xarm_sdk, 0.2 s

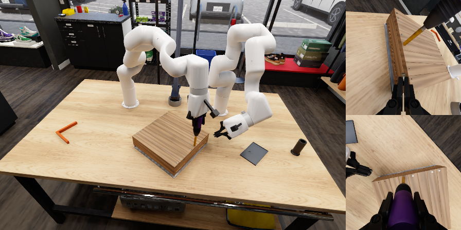R 500 151 263, 10 10 -99, 69 -72 0, 36. L 430 271 127, 22 -84 -50, -58 -53 62, 2. Camera 1147 87 807, -78 -7 -63, -11 99 3
right.set_servo_cartesian([500.2, 150.7, 262.9, -179.8, -8.4, 43.6])
right.set_gripper_position(343)
left.set_servo_cartesian([430.2, 271.2, 127.5, 129.0, -37.2, -11.3])
left.set_gripper_position(17)

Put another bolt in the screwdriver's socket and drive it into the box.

right.set_servo_cartesian([499.4, 149.7, 255.9, -179.8, -7.8, 43.4])
right.set_gripper_position(0)
left.set_servo_cartesian([427.1, 242.1, 142.2, 122.5, -54.1, -12.6])
left.set_gripper_position(0)
